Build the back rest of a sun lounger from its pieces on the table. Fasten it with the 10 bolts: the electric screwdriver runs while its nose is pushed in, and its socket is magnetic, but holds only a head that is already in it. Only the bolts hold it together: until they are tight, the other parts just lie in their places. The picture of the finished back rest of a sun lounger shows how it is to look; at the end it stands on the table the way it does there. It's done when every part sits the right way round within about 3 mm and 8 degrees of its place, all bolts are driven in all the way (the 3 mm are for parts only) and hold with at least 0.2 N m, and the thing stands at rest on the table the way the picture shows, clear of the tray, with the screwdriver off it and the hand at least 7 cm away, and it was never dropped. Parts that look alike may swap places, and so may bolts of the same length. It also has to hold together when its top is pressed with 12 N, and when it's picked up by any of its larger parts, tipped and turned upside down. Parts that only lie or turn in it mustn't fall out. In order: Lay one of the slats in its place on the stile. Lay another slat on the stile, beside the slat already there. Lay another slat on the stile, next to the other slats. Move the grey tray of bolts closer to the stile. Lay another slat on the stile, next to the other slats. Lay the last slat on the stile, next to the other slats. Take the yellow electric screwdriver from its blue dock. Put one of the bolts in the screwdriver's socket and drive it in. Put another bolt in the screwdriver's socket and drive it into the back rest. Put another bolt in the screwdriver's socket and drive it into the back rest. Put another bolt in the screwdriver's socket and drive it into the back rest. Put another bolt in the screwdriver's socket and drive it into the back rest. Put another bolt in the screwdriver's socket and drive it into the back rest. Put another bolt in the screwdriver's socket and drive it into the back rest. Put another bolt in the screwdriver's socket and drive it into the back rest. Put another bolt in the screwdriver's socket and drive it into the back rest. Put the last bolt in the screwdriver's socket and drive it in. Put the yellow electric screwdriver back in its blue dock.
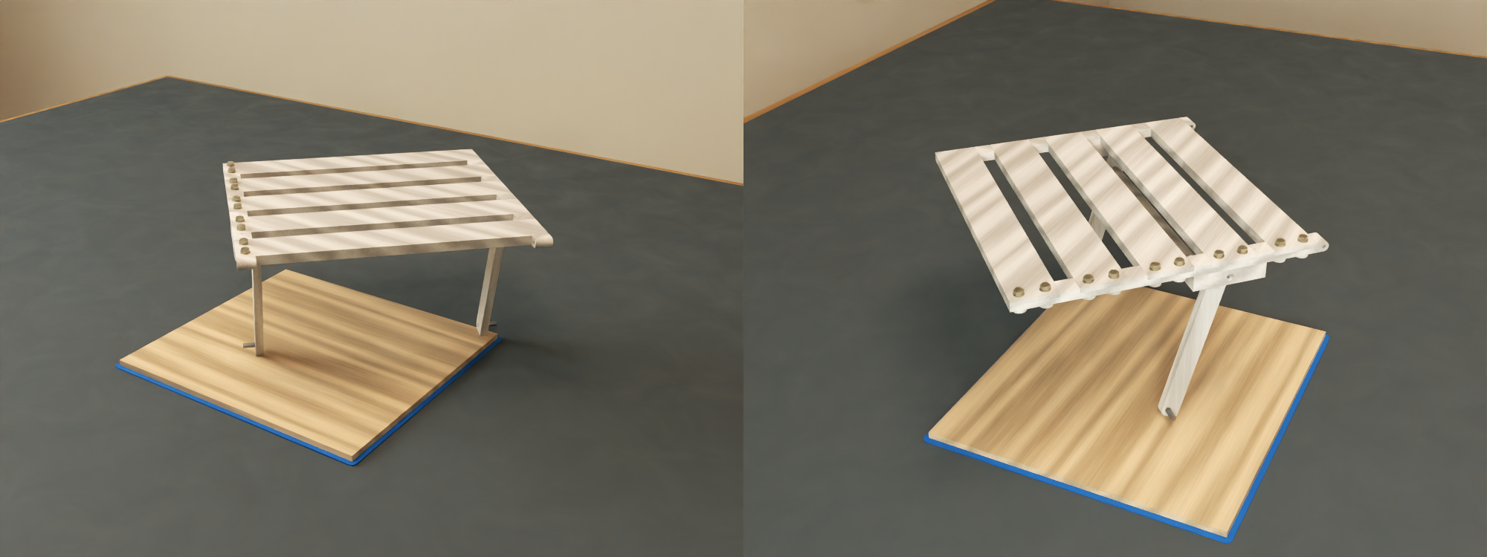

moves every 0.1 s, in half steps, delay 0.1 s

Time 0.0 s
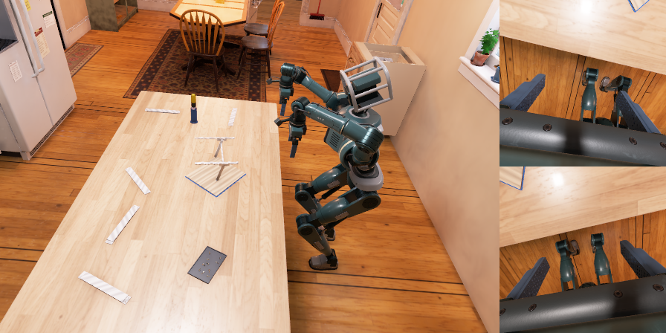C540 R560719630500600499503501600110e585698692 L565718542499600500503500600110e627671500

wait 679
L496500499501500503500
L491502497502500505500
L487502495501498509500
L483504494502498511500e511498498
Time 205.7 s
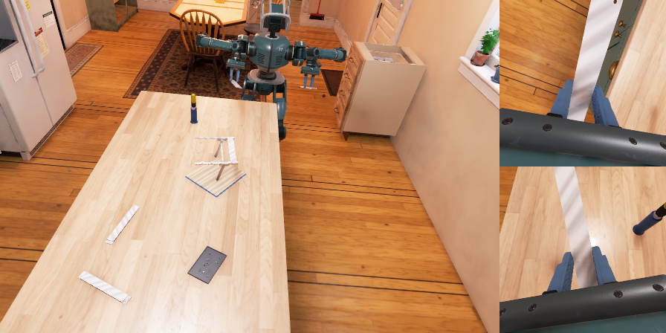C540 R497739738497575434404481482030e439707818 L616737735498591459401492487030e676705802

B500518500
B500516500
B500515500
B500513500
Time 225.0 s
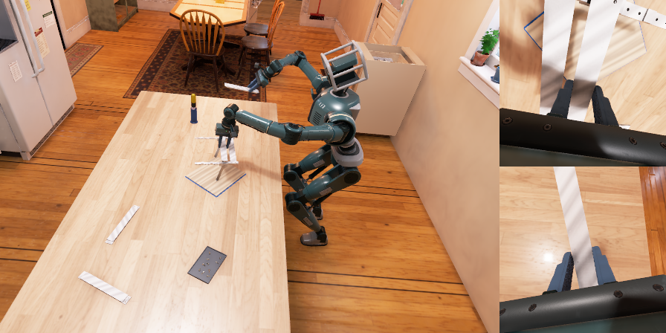C540 R519739717434575502481481596030e598707777 L488758589486599502402486487030e565712562

L500512500
L500510500
L500506500
L499504496
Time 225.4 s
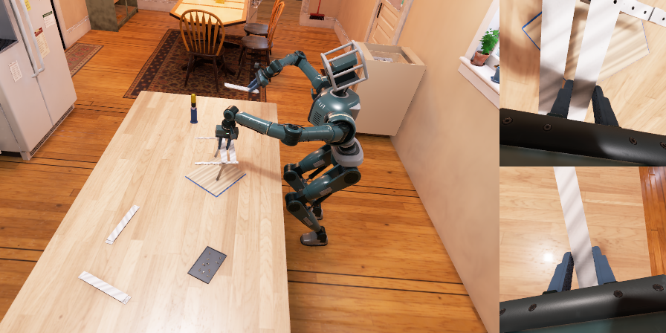C540 R519739717434575502481481596030e598707777 L487760589486599502402486487030e565713562

L500502494
L502504494497500501500
L503508497494500500500
L503508497
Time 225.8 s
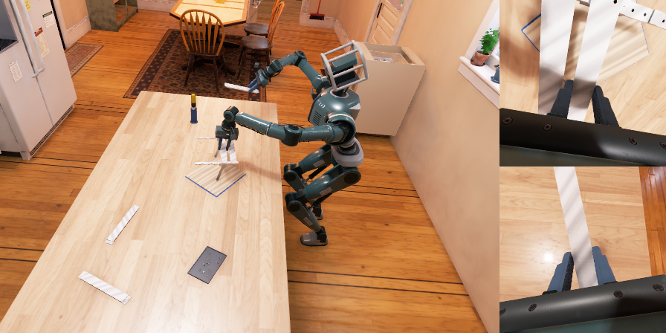C540 R519739717434575502481481596030e598707777 L488761589485599501402485488030e565713561

L507504498
L507504498500498494500
L504504499501500485500
L504506499500500481500
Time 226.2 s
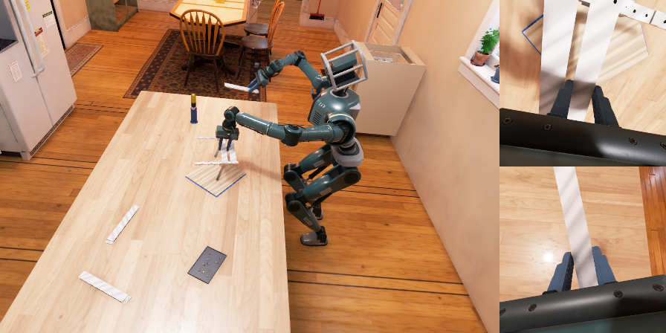C540 R519739717434575502481481596030e598707777 L488761589488599499402488488030e564713564

L502504501500500481500
L502504501501500485500
hold
L500502500
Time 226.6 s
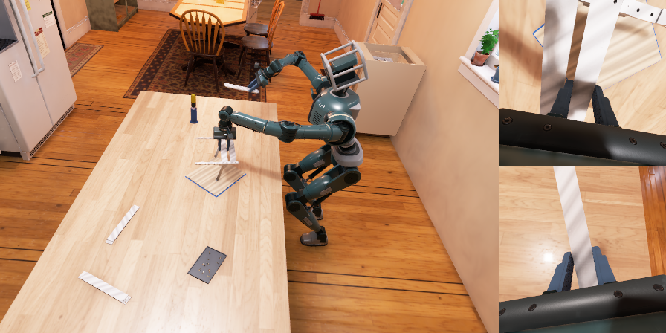C540 R519739717434575502481481596030e598707777 L488762589499600501401499487030e561714570

hold
hold
hold
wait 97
L500502500500500500514
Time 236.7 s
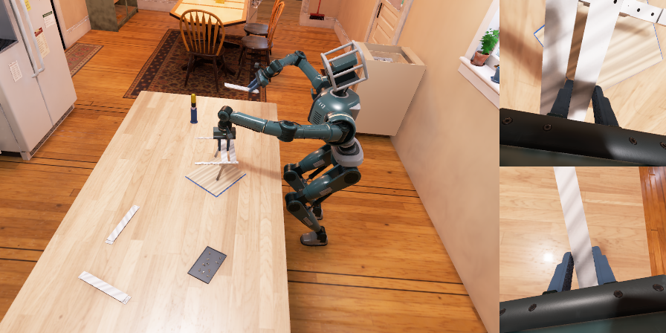C540 R519739717434575502481481596030e598707777 L488762589499600500401499487030e561714570

L500502500500500500505
hold
L503498492
L502492477
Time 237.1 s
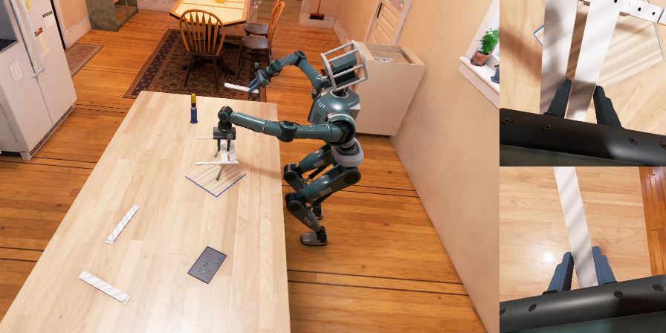C540 R519739717434575502481481596030e598707777 L488762588499600500401499488035e561714570

L504490465
L506488460
L503484461
L504480465
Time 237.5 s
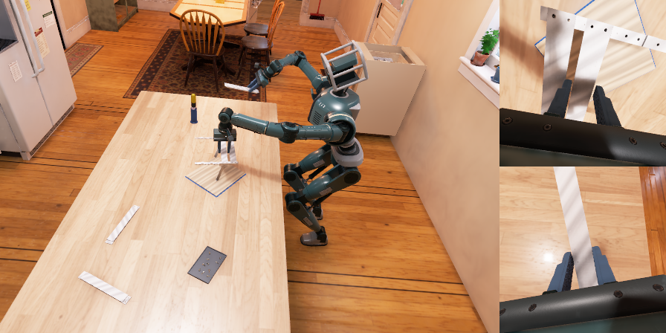C540 R519739717434575502481481596030e598707777 L489760581499600500401500487035e562713567

L504476476500502500500
L507476488499506502500
L518470502500514506500
L533462514498524510500
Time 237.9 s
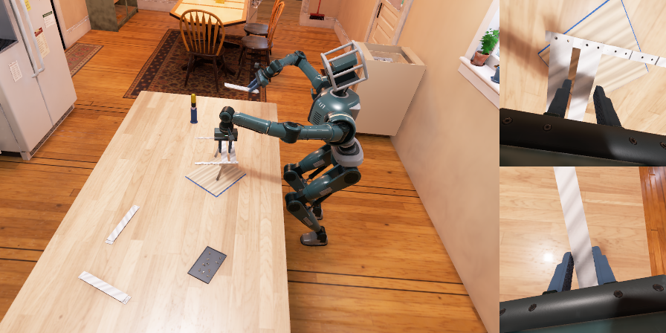C540 R519739717434575502481481596030e598707777 L491755577498600500400498491035e564711564

L549464530499530515500
L563474550498536516500
L569484561496538516500e545488446
L569490567496538516500
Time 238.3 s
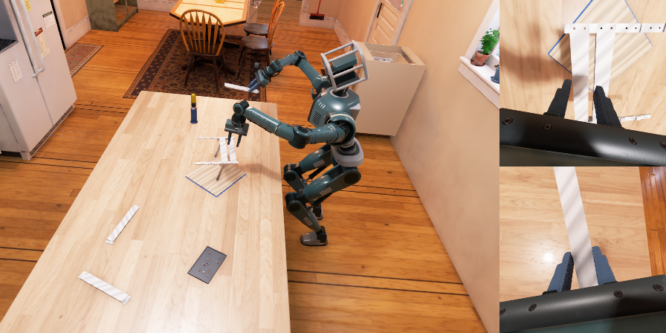C540 R519739717434575502481481596030e598707777 L504748587485599500403485519035e575708549

L565498566495536515500
L559500560495536515500
L546500549495530513500
L530502530497520509500
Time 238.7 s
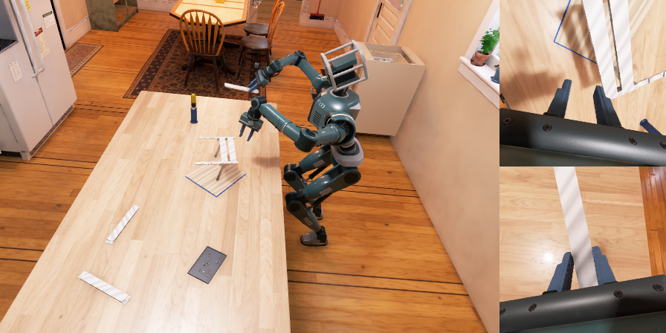C540 R519739717434575502481481596030e598707777 L516747600473596501413476544035e580707544

L514502516499512504500
hold
hold
L500502500500500500500
hold
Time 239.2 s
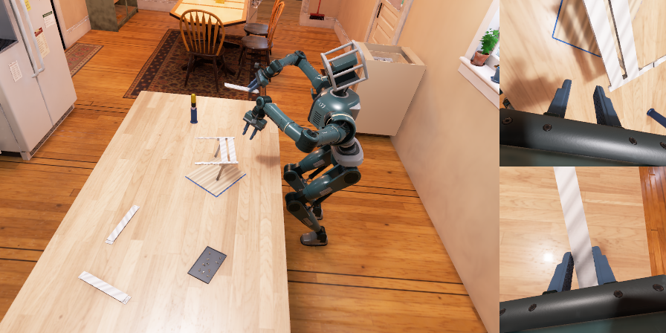C540 R519739717434575502481481596030e598707777 L518747602472596502416474548035e580707544

hold
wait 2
B500502500
B500504500
B500506500
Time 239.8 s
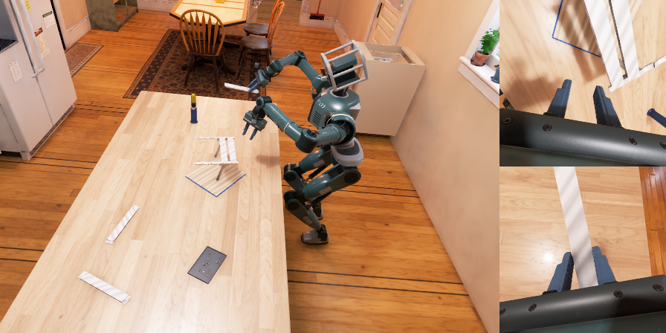C540 R519739717434575502481481596030e598707777 L518747602471596501416474548035e580707543

B500508500
B500511500
B500513500
B500514500
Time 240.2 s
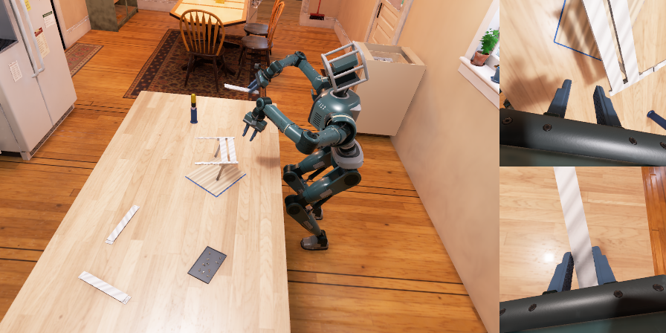C540 R519739713434575502481481596030e597707772 L518747597471596501416474548035e580707538

B500516500
B500518500
B500520500
B500521500
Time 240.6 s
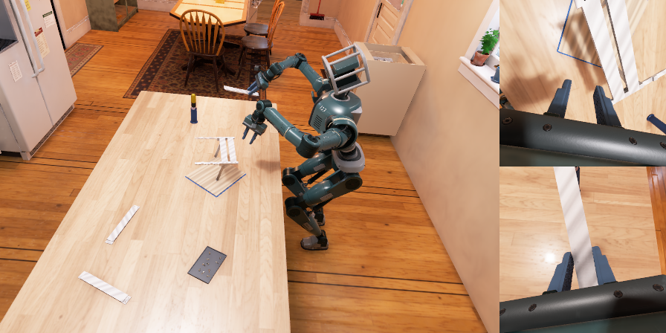C540 R518739706434575502481481596030e597707766 L518747591471596501416474548035e580707533

B500523500
B500525500
B500527500
B500527500
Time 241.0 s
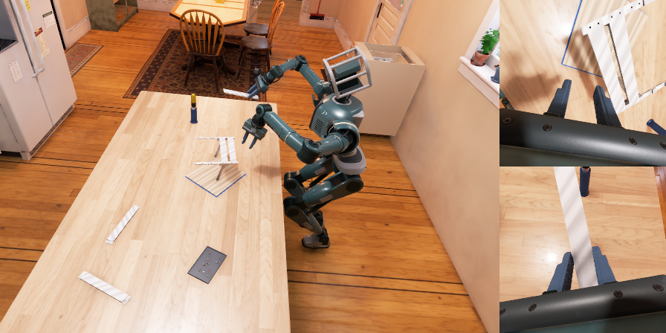C540 R518739695434575502481481596030e597707753 L517747579471596501416474548035e580707520

B500529500
B500531500
B500533500
B500533500
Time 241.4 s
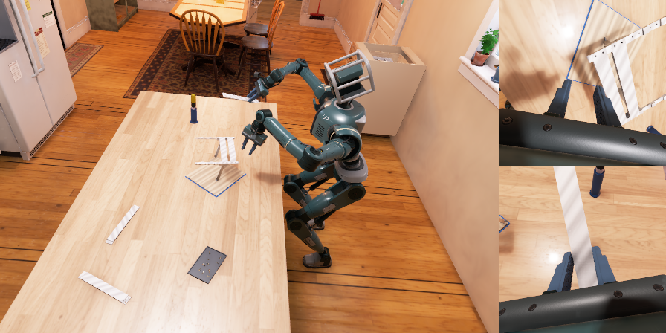C540 R518739684434575502481481596030e597707743 L517747568471596501416474548035e579707510

B500534500
B500535500
B500537500
B500537500
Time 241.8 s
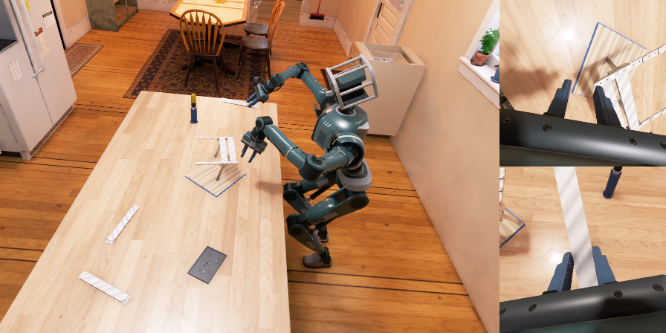C540 R517739669434575502481481596030e596707728 L516747553471596501416474548035e579707495

B500537500
B500538499
B500539500
B500540500
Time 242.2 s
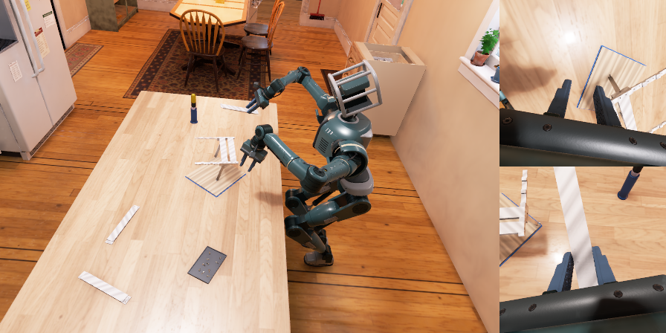C540 R517739652434575502481481596030e596707712 L516747537471596501416474548035e578707478

B500539500
B500540500
B500540500
B500541500
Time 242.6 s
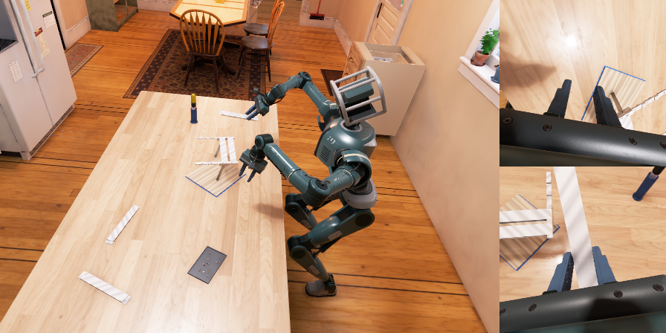C540 R516739632434575502481481596030e595707689 L515747517471596501416474548035e577707456

B500540500
B500540500
B500539500
B500539500
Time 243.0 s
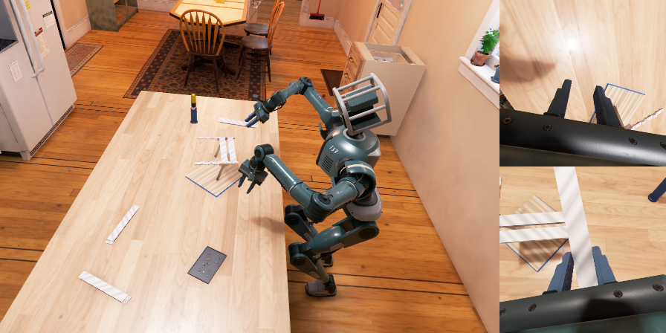C540 R515739616434575502481481596030e594707676 L515747501471596501416474548035e577707443

B500539500
B500539500
B500538500
B500536500
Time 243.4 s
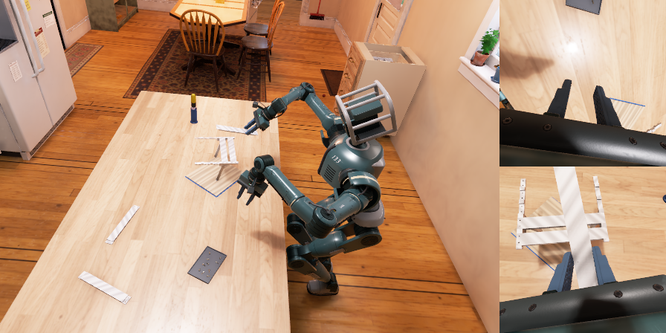C540 R515739599434575502481481596030e594707659 L514747484471596501416474548035e576707425

B500536499
B500535499
B500534500
B500532501
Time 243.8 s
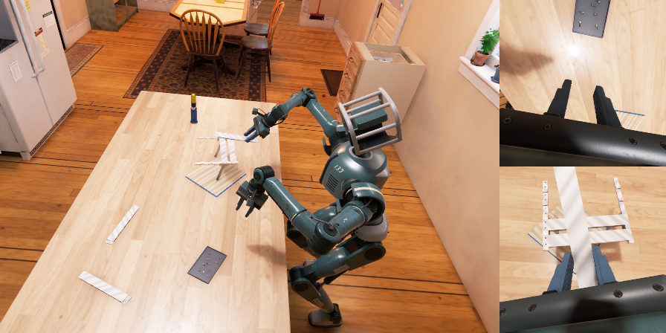C540 R514739582434575502481481596030e593707639 L513747466471596502416474549035e575707406

B500531500
B500530500
B500529500
B500527500
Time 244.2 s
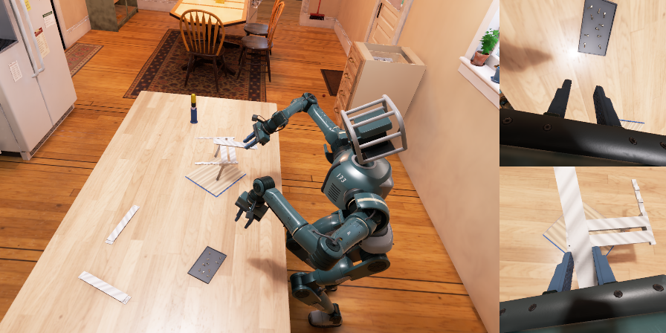C540 R514739568434575502481481596030e593707626 L513747452471596502416474549035e575707393

B500526500
B500524500
B500523500
B500521500
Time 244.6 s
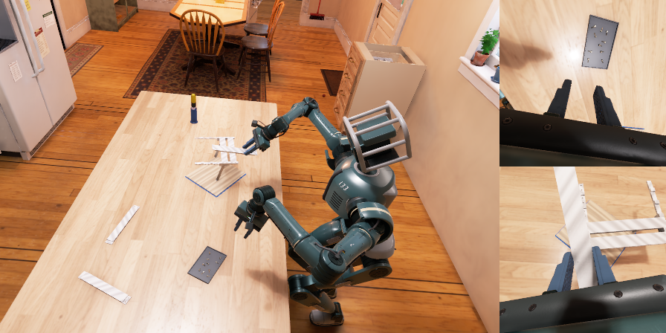C540 R513739557434575502481481596030e592707615 L512748441471596502416474549035e575707382

B500519500
B500517500
B500515500
B500513500
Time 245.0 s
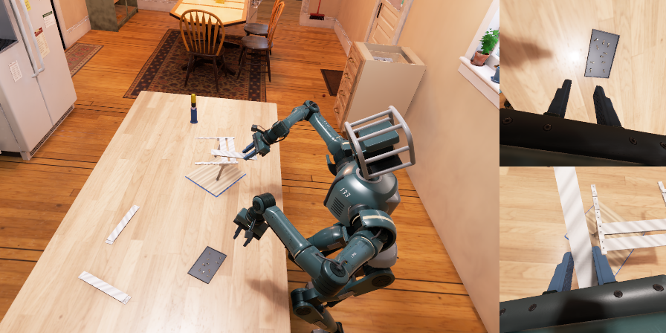C540 R513739550434575502481481596030e592707609 L512747434471596502416474549035e574707376

B500511500
B500509500
B500507500
B500506500
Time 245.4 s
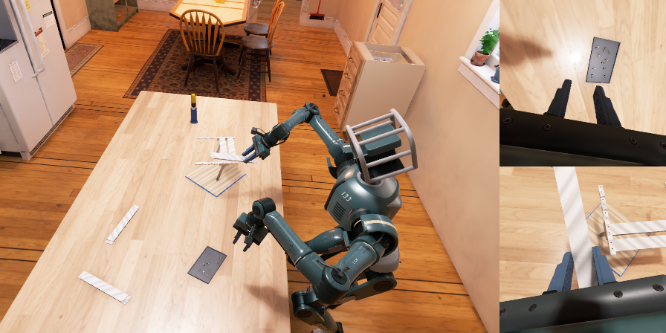C540 R513739544434575502481481596030e592707603 L512747429471596502416474549035e574707370

hold
hold
hold
hold
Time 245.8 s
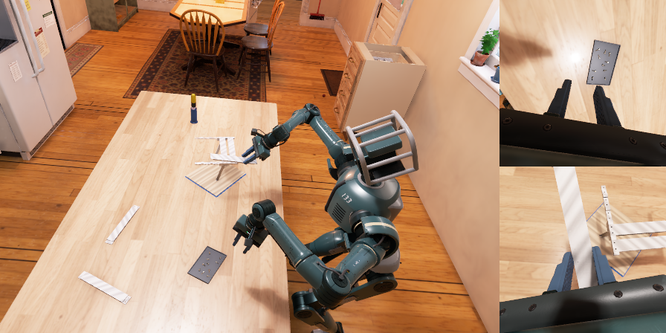C540 R513739543434575502481481596030e592707603 L512747428471596501416474549035e574707369

hold
hold
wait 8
R499500502498504499500
R494500506494512498500
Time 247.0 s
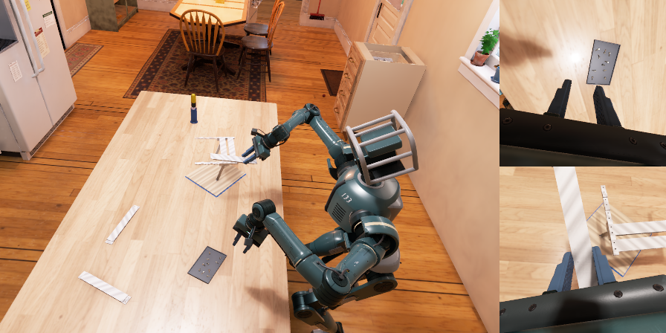C540 R513739543434575502481481596030e592707603 L512747428471596501416474549035e574707369

R486502514489524494500
R473504527483540489500
R460504539479554488500
R451506548478562490500
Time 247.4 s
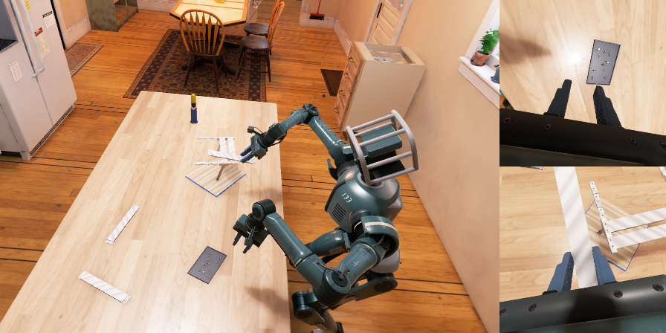C540 R510739546439579507498489599030e589706601 L512747428471596501416474549035e574707369

R445508552479564493500
R441510557481566493500
R440512559482568496500
R438514560485568499500e455494454
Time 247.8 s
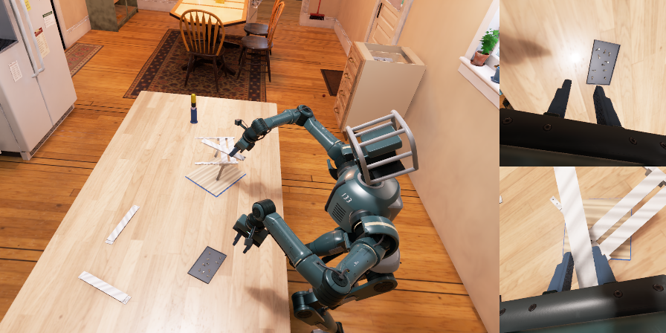C540 R496741559454586522550505586030e578706592 L512747428471596501416474549035e574707369

R438518559489568500500
R444520554492568504500
R451528548494568504500
R461538537496564505500
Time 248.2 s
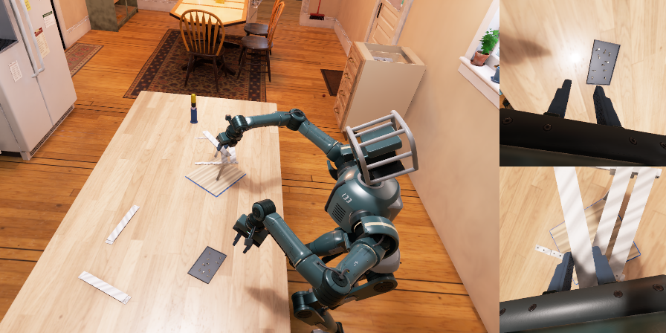C540 R484746571469589535587511548030e567707579 L512747428471596501416474549035e574707369

R473542527498554506500
R485540518501538504500
R493532508501522503500
R497524501
